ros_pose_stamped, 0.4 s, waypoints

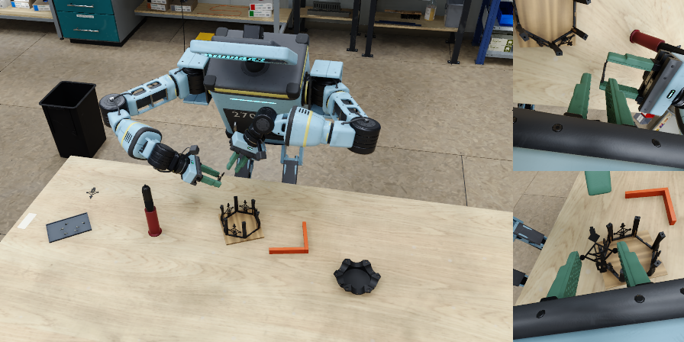R 448 -67 940, -30 76 -58, 92 39 4, 47. L 438 -6 993, 17 -50 -85, 31 -79 53, 20. Base. Camera 1743 414 2098, -75 -20 -64, -23 97 -3
right_pose: {position: {x: 0.4477, y: -0.0673, z: 0.9396}, orientation: {x: -0.480, y: -0.747, z: -0.269, w: 0.373}}
right_gripper: {position: 0.0474}
left_pose: {position: {x: 0.4380, y: -0.0059, z: 0.9930}, orientation: {x: 0.946, y: 0.174, z: 0.042, w: 0.270}}
left_gripper: {position: 0.0204}
base: {forward: 0.0000, left: 0.0000, turn_left: 0.000}

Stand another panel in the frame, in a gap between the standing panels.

right_pose: {position: {x: 0.4520, y: -0.0488, z: 0.9498}, orientation: {x: -0.499, y: -0.715, z: -0.281, w: 0.400}}
right_gripper: {position: 0.0426}
left_pose: {position: {x: 0.4384, y: -0.0068, z: 0.9930}, orientation: {x: 0.947, y: 0.167, z: 0.046, w: 0.270}}
base: {forward: 0.0000, left: 0.0002, turn_left: 0.000}
